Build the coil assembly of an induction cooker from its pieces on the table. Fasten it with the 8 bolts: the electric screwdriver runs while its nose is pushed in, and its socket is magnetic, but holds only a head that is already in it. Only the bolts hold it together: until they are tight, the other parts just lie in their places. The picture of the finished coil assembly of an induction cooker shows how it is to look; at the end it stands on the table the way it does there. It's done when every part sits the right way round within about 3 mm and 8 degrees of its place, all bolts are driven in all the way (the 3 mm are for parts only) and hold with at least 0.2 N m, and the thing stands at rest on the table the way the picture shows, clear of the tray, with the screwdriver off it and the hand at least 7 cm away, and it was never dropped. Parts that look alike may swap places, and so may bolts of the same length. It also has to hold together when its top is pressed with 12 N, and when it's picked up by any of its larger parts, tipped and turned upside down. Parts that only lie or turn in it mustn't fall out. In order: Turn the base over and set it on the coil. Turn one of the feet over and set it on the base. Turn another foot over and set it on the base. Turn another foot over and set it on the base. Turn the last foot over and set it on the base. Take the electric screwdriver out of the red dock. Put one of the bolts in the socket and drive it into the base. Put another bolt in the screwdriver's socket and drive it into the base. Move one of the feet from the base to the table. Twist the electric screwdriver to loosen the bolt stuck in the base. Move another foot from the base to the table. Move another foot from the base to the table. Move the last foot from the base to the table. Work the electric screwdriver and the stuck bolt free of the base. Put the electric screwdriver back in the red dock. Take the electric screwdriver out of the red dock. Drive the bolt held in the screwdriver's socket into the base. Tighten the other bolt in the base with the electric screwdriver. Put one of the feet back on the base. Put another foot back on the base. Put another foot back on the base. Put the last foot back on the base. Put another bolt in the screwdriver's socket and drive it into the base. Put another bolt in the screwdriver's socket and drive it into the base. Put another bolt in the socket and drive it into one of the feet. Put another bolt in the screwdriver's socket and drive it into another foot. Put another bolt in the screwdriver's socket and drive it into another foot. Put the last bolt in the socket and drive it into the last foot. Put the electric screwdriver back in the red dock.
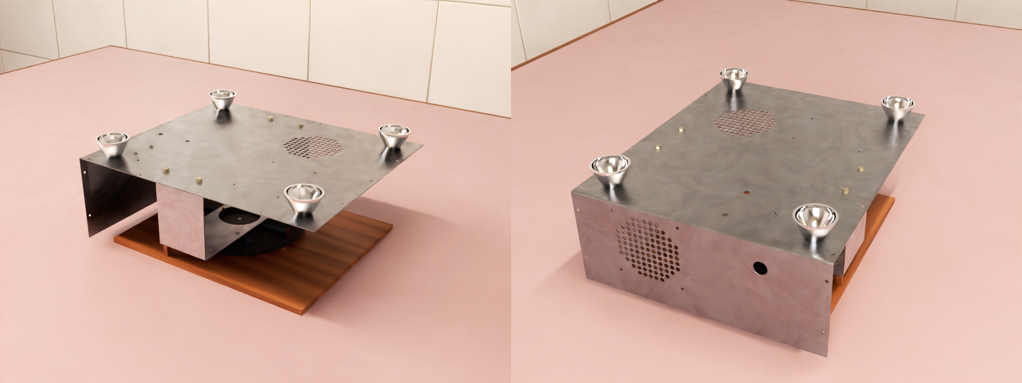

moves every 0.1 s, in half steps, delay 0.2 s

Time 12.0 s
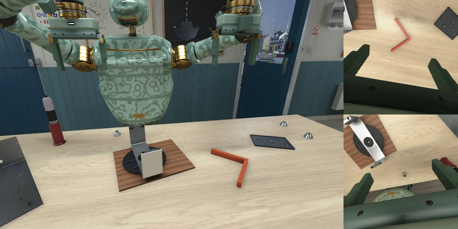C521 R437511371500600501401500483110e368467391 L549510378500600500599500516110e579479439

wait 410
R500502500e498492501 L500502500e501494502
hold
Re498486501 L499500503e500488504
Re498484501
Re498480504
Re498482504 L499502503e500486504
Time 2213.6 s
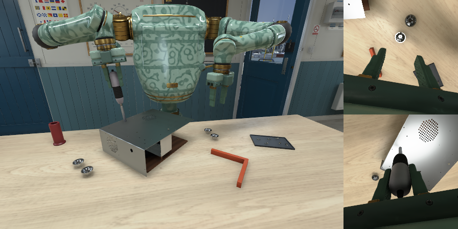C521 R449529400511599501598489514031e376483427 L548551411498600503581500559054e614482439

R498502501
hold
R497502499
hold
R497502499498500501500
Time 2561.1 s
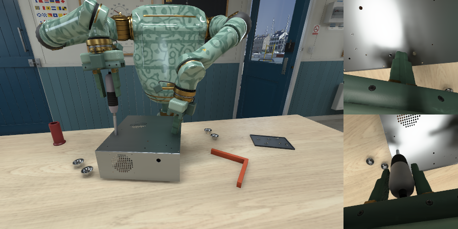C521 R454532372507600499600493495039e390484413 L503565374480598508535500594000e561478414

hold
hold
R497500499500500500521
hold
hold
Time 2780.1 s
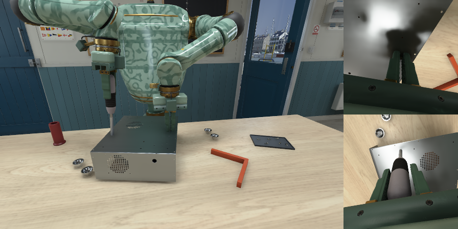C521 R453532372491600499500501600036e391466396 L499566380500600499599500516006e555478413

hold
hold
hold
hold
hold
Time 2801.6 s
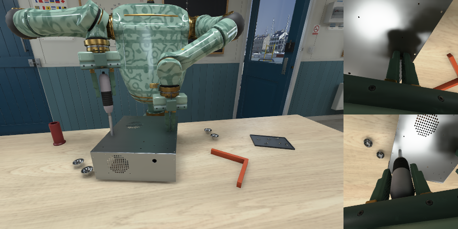C521 R449532374506599491590499543036e377476402 L499566380500600499599500516006e555478413

hold
hold
hold
hold
R501500497501492502500
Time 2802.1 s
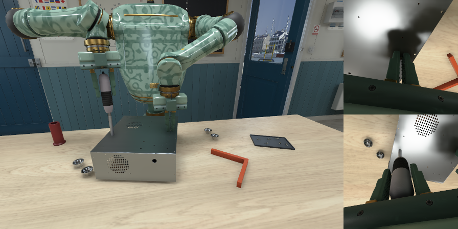C521 R449532374506599491590499543036e377476402 L499566380500600499599500516006e555478413

R500500496502482503500
R500498496502478503500
R500500496501478502500
R500500496501478502500
R501500497500478500500
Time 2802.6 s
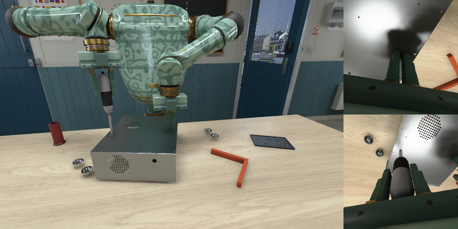C521 R449532374505600493582500557036e378474402 L499566380500600499599500516006e555478413

R501500497500478500500
R499500498500478500500
R499500498500486500500
hold
R502500499
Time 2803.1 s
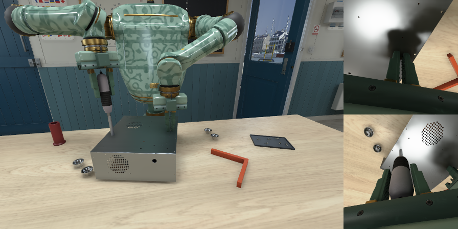C521 R448532373506600494570500571036e378473402 L499566380500600499599500516006e555478413

hold
hold
hold
hold
hold
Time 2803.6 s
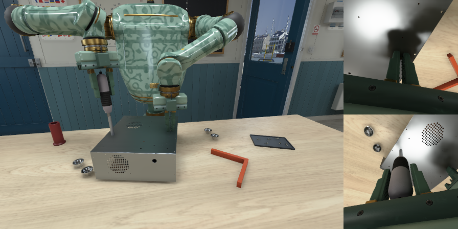C521 R449532373506600494570500571036e378473402 L499566380500600499599500516006e555478413

hold
hold
hold
R500500500500492500500
R499500498500482500500
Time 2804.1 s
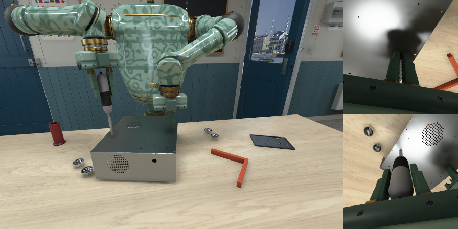C521 R449532373506600494570500571036e378473402 L499566380500600499599500516006e555478413

R501500497500478500500
R501500497500478500500
R500500496500478500500
R498500497500478500500
R498500497500478500500
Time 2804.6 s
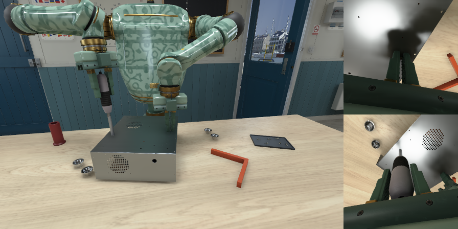C521 R448531373508600495553500585036e377472402 L499566380500600499599500516006e555478413

R500500496500478500500
R501500497500484500500
hold
hold
hold
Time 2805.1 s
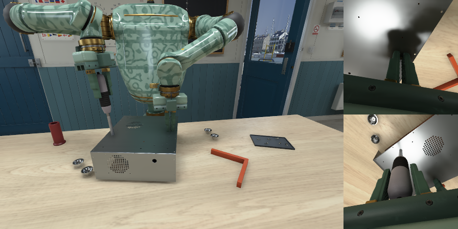C521 R448532373508600496541500591036e377472402 L499566380500600499599500516006e555478413

hold
hold
hold
hold
hold
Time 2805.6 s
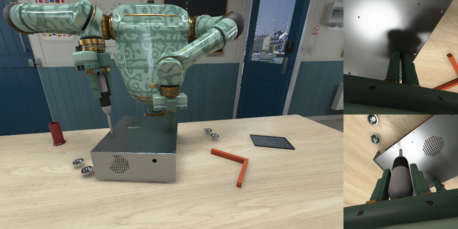C521 R448531373508600496541500591036e377472402 L499566380500600499599500516006e555478413

hold
hold
R501500497500496500500
R501500497501486502500
R499500498501480502500
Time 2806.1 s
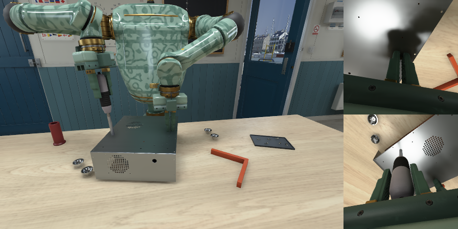C521 R448531372508600496539500592036e377472402 L499566380500600499599500516006e555478413

R498502497500478500500
R500502496502478499500
R500500496502478499500
R502498496500478500500
R501498497500478500500
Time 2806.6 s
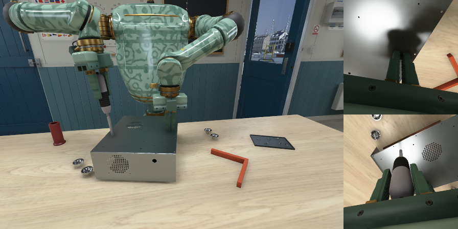C521 R448532372509600499518500598036e377471402 L499566380500600499599500516006e555478413

R501500497500480500500
hold
hold
hold
hold
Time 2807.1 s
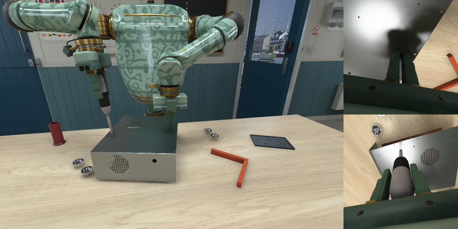C521 R448532371509600500507500600036e377470402 L499566380500600499599500516006e555478413

hold
hold
hold
hold
hold
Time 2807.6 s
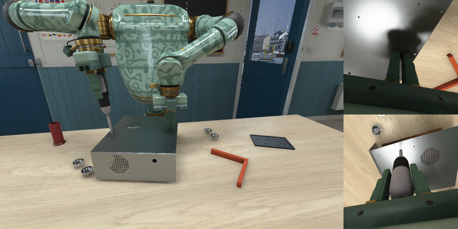C521 R448532371509600500508500600036e377470402 L500566380500600499599500516006e555478413

hold
R502500499500498500500
R501500497500492500500
R500500496500482500500
R500502496500478500500
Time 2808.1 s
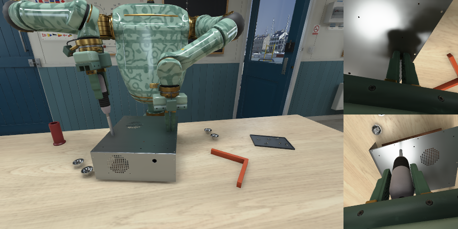C521 R448531371509600500503500600036e378470402 L500566380500600499599500516006e555478413

R501502497498478501500
R501502497498478501500
R501500497501478502500
R501498497501478502500
R502498496500478500500
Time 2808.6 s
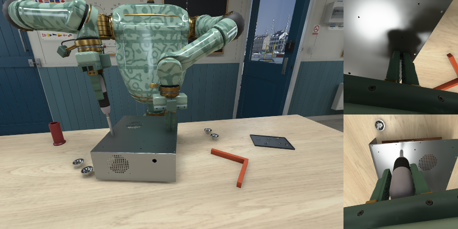C521 R447532371508600501481500598036e378469401 L500566380500600499599500516006e555478413

R502500499500484500500
hold
R502500499
hold
hold
